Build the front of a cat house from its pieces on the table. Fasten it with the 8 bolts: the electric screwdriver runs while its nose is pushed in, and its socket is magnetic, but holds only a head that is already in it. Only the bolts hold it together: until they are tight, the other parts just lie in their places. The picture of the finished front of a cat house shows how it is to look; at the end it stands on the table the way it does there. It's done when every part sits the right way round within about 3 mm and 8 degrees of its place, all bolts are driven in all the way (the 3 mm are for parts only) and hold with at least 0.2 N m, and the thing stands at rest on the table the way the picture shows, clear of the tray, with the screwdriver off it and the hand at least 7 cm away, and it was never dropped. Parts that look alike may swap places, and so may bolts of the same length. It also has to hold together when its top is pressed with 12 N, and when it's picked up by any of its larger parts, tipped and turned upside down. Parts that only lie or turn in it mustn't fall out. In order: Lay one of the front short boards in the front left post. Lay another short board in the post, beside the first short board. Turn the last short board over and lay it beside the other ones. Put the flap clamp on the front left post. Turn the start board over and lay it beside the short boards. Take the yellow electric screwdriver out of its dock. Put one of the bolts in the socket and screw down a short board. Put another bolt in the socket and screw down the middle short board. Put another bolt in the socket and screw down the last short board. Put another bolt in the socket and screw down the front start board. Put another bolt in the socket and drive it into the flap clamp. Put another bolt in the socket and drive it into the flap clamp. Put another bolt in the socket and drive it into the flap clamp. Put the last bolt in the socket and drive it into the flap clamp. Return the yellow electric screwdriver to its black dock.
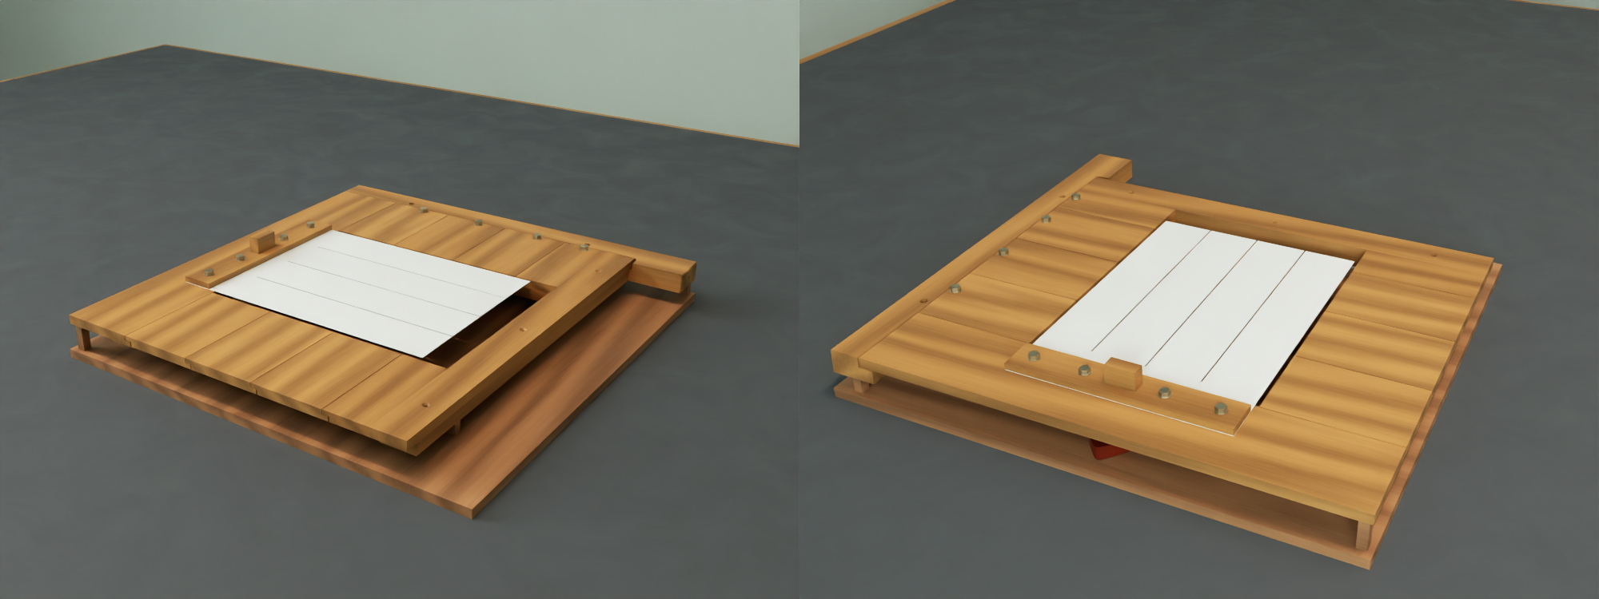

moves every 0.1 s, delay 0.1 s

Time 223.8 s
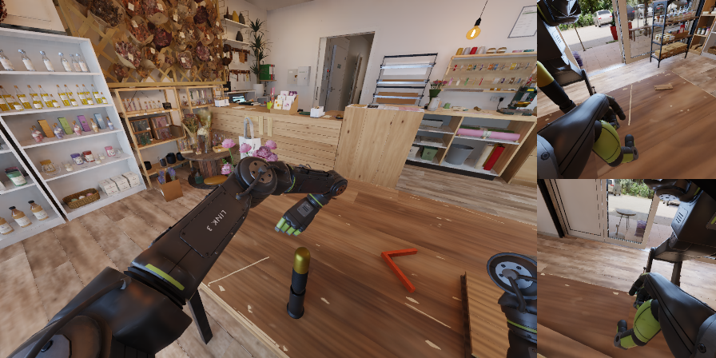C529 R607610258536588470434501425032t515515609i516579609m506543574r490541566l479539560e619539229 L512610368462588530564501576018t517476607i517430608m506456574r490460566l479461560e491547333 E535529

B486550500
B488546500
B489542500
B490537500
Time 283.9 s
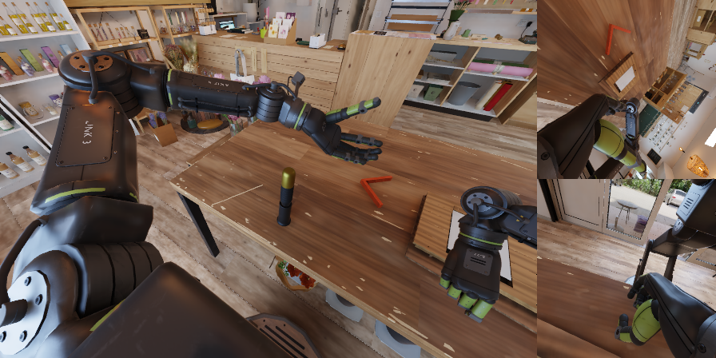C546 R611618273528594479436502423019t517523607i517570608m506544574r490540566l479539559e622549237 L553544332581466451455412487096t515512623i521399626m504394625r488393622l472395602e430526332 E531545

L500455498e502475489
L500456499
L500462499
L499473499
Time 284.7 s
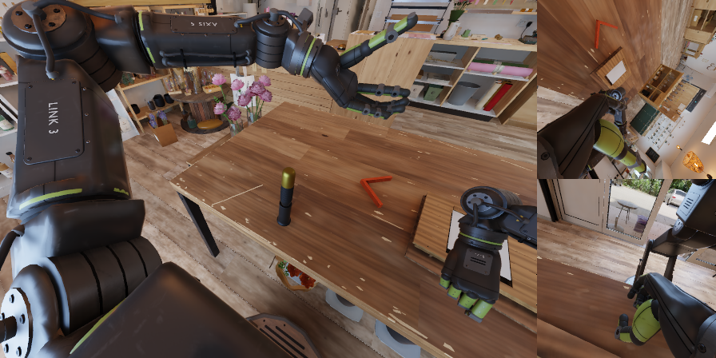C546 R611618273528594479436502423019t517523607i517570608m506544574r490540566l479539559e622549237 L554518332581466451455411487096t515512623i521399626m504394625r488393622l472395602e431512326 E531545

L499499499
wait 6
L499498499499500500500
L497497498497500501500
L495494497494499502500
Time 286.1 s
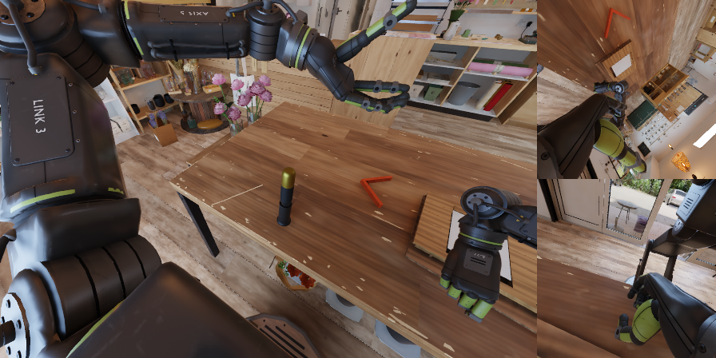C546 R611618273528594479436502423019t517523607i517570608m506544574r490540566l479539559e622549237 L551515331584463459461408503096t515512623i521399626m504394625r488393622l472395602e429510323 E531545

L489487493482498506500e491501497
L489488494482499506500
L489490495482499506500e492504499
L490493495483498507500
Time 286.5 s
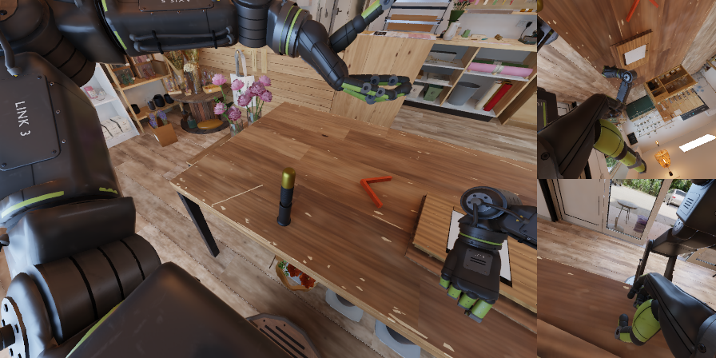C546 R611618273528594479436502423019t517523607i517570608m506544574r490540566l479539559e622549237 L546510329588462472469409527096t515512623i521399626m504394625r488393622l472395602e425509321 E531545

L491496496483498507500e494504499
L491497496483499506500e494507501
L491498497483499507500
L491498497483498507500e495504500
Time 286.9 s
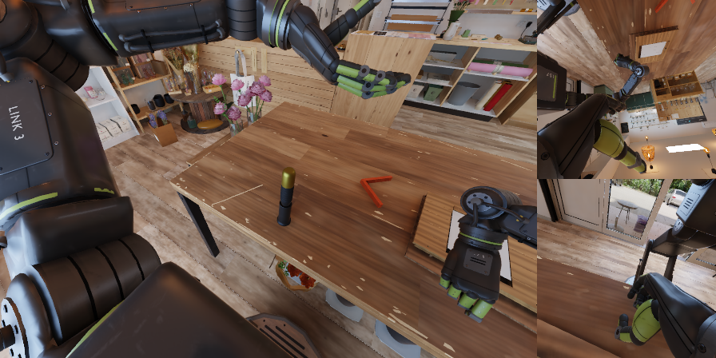C546 R611618273528594479436502423019t517523607i517570608m506544574r490540566l479539559e622549237 L543509328592465483477416549096t515512623i521399626m504394625r488393622l472395602e422511320 E531545

L492498497483498507500
L492500497483499508500e496505501
L491500498483499508500
L492500498483499508500
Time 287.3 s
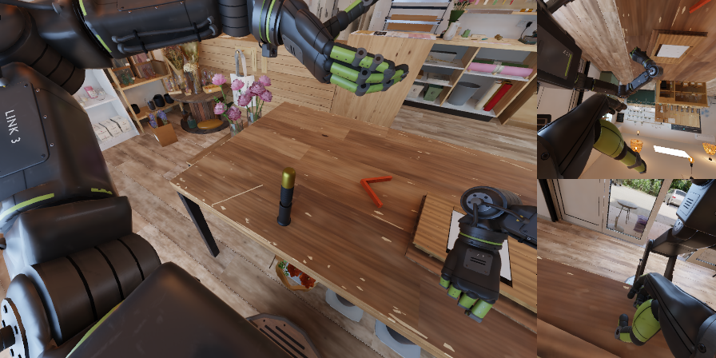C546 R611618273528594479436502423019t517523607i517570608m506544574r490540566l479539559e622549237 L539509328596473494485429569096t515512623i521399626m504394625r488393622l472395602e419513320 E531545

L493500498484498507500e497504501
L493500498484498507500
L492501499483499508500
L492501499483499508500e498504501
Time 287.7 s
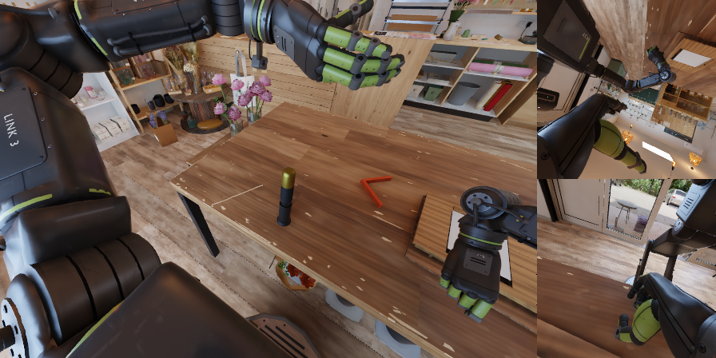C546 R611618273528594479436502423019t517523607i517570608m506544574r490540566l479539559e622549237 L536510328599484502490447584096t515512623i521399626m504394625r488393622l472395602e418514320 E531545

L492501498483499508500
L493502499483499509500
L493502499484499509500
L493503499484499509500e499506502
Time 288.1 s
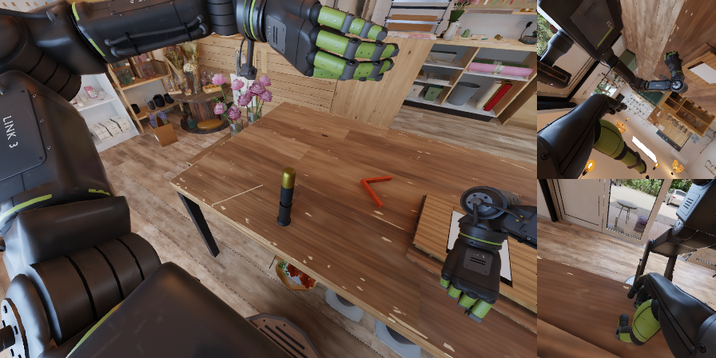C546 R611618273528594479436502423019t517523607i517570608m506544574r490540566l479539559e622549237 L533512328600498506494470595096t515512623i521399626m504394625r488393622l472395602e416515320 E531545

L493503500484499508500
L494503501484499508500
L494503501484499509500
L494505500483499509500
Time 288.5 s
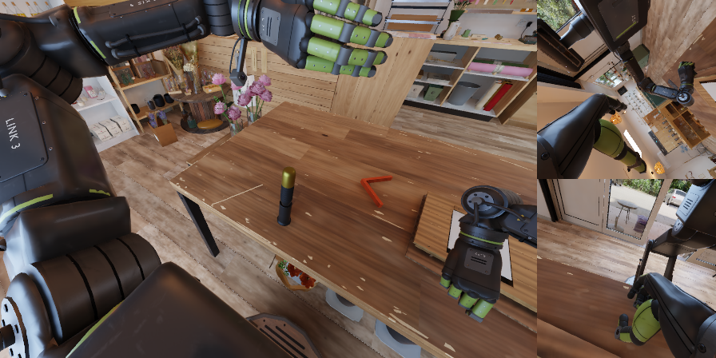C546 R611617273528594479436502423019t517523607i517570608m506544574r490540566l479539559e622549237 L530513328599512506495493600096t515512623i521399626m504394625r488393622l472395602e416517320 E531545

L494505500483499509500e499507505
L494506501484499510500
L494506502484500510500
L494507501484500509500
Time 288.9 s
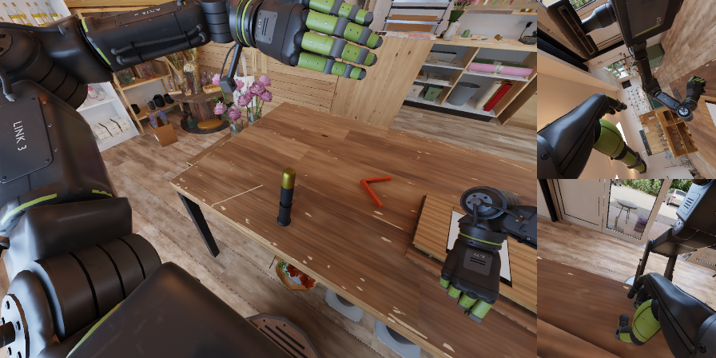C546 R611618273528594479436502423019t517523607i517570608m506544574r490540566l479539559e622549237 L528517329596527502493517598096t515512623i521399626m504394625r488393622l472395602e415519321 E531545

L494507501484499509500
L494506502484499509500e500506503
L494506502484500509500
L495508502484500510500
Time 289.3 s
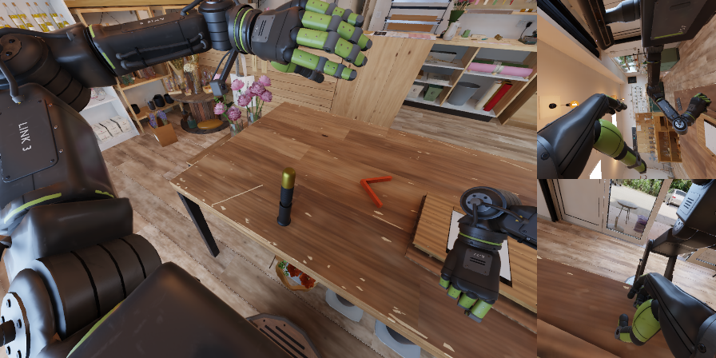C546 R611618273528594479436502423019t517523607i517570608m506544574r490540566l479539559e622549237 L525521330592540495488539591096t515512623i521399626m504394625r488393622l472395602e415520322 E531545

L496509502484500510500
L496509502485500510500e502508505
L495509503485500510500
L495509503484500510500
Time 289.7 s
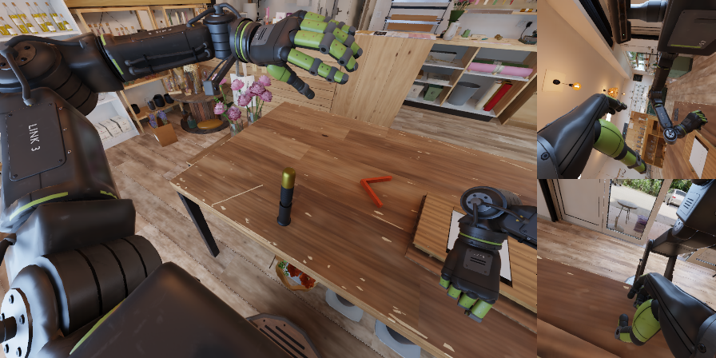C546 R611618273528594479436502423019t517523607i517570608m506544574r490540566l479539559e622549237 L523525331585550484481557580096t515512623i521399626m504394625r488393622l472395602e416522323 E531545

L495510503484500510500
L495511503484500510500e501509505
L496511503485500510500
L496512504485500510500
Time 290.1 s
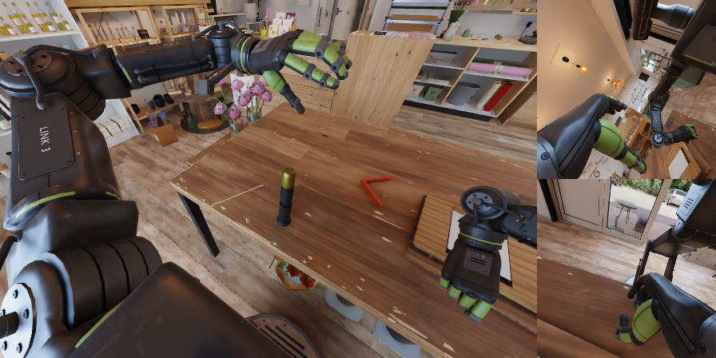C546 R611618273528594479436502423019t517523607i517570608m506544574r490540566l479539559e622549237 L520531332577557471472571564096t515512623i521399626m504394625r488393622l472395602e416525325 E531545

L496513504484500510500
L495512504484500510500
L495512503485501510500e503509505
L496513503485501510500
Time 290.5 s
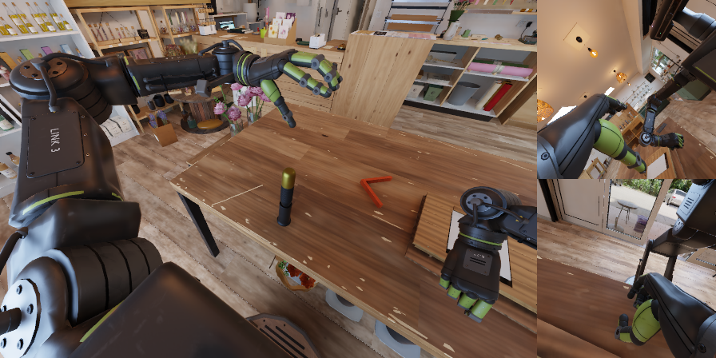C546 R611618273528594479436502423019t517523607i517570608m506544574r490540566l479539559e622549237 L518536334568559457460579546096t515512623i521399626m504394625r488393622l472395602e417527326 E531545

L496514504485500511500
L496514505485501511500
L496515505484501511500e504512506
L497517504484501510500
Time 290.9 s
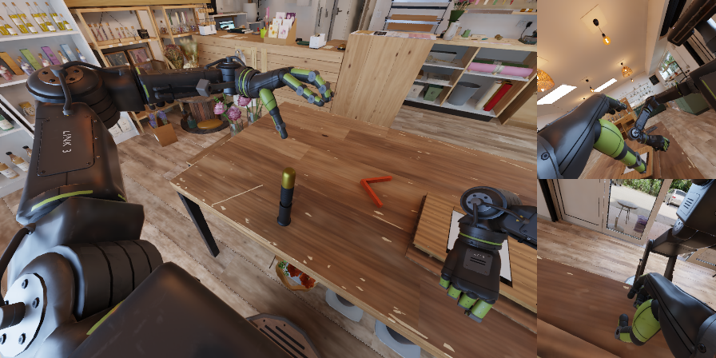C546 R611618273528594479436502423019t517523607i517570608m506544574r490540566l479539559e622549237 L516543336558558442448581528096t515512623i521399626m504394625r488393622l472395602e419530328 E531545

L497517505485501510500
L497516505485501511500
L497516504485501511500e504510505
L497517504485501510500
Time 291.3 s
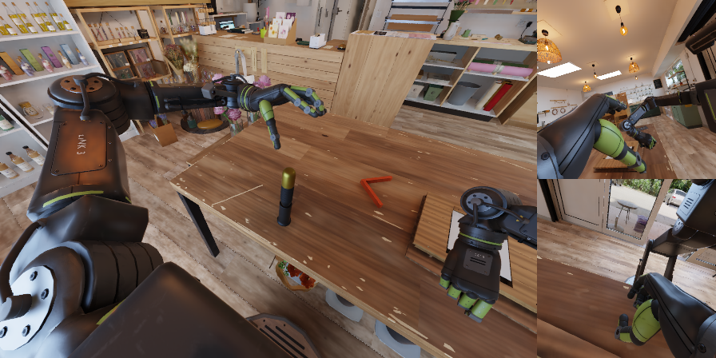C546 R611618273528594479436502423019t517523607i517570608m506544574r490540566l479539559e622549237 L514550338548551429436576511096t515512623i521399626m504394625r488393622l472395602e420535330 E531545

L496518505485501510500
L497520505485501511500e507512505
L497521505484502511500
L497520505484502510500
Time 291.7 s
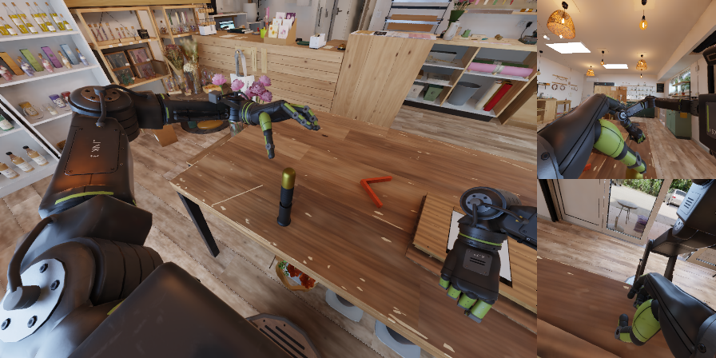C546 R611618273528594479436502423019t517523607i517570608m506544574r490540566l479539559e622549237 L512558340540539417425566495096t515512623i521399626m504394625r488393622l472395602e422539332 E531545

L497520505485501510500
L497522506485501511500
L498524507485502511500e510515506
L499527507485502510500
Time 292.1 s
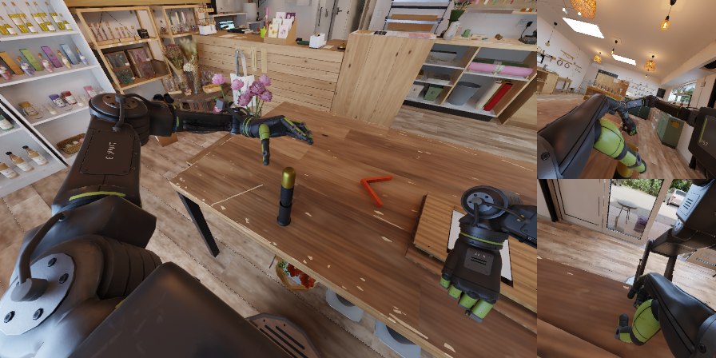C546 R611618273528594479436502423019t517523607i517570608m506544574r490540566l479539559e622549237 L511567343533524409415550483096t515512623i521399626m504394625r488393622l472395602e426544334 E531545

L499530507485502510500e514521506
L499533508485502511500
L499532507485502511500
L499529506486502510500
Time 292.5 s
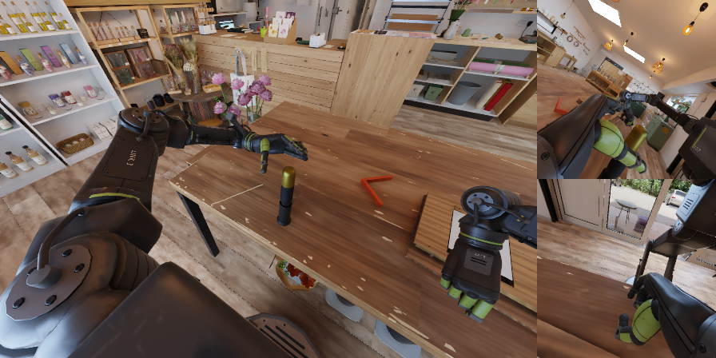C546 R611617273528594479436502423019t517523607i517570608m506544574r490540566l479539559e622549236 L510579346527507404408532476096t515512623i521399626m504394625r488393622l472395602e431552337 E531545

L499529503486502509500e514523502
L501523498489502507500
L502514492493501505500
L503506489497500503500
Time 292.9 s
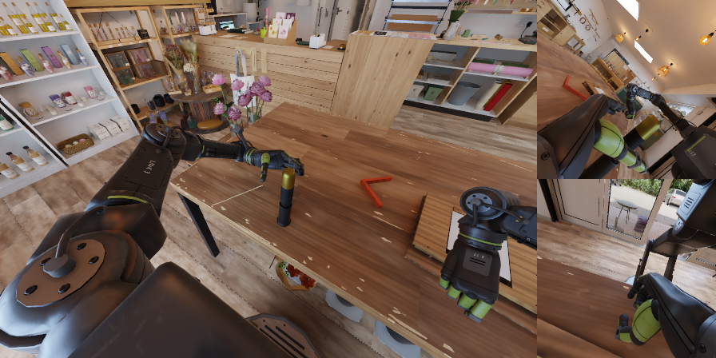C546 R611618273528594479436502423019t517523607i517570608m506544574r490540566l479539559e622549236 L510591347525493403405516475096t515512623i521399626m504394625r488393622l472395602e437562338 E531545

L502501489499500501500
L501498492
hold
hold
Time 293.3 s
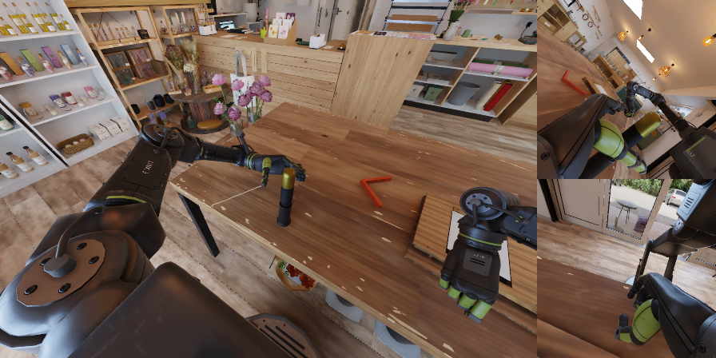C546 R611618273528594479436502423019t517523607i517570608m506544574r490540566l479539559e622549237 L511592344525491403404514474096t515512623i521399626m504394625r488393622l472395602e435562338 E531545

L500499499
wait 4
L500499497
L501498493
L503498487
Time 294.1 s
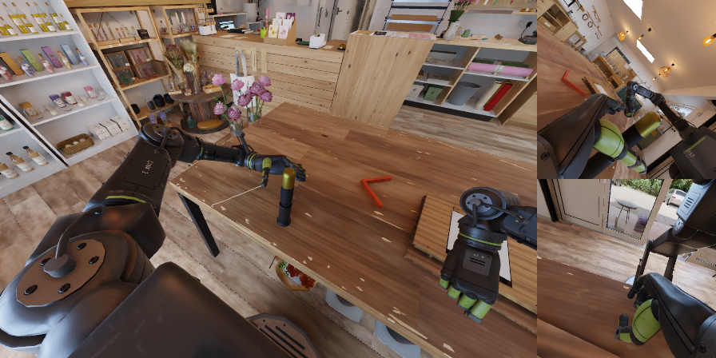C546 R611618273528594479436502423019t517523607i517570608m506544574r490540566l479539559e622549237 L511592343525491403404514474096t515512623i521399626m504394625r488393622l472395602e435561338 E531545

L506497479501500500500
L507497471502500501500
L508496467
L508497467501500500500
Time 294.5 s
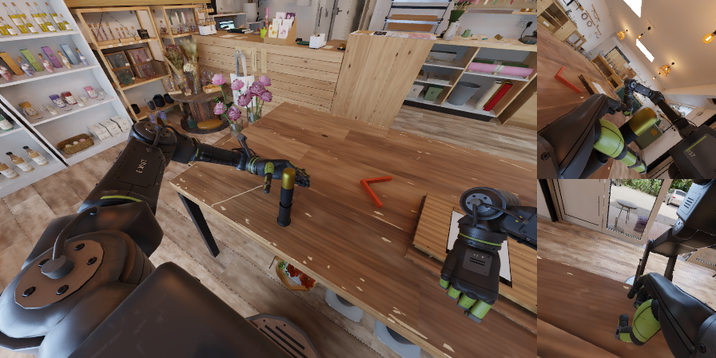C546 R611618273528594479436502423019t517523607i517570608m506544574r490540566l479539559e622549237 L513591335524492403404514475096t515512623i521399626m504394625r488393622l472395602e431560337 E531545

L507497471501500500500
L505497476501500500500
L503497484
L502498490
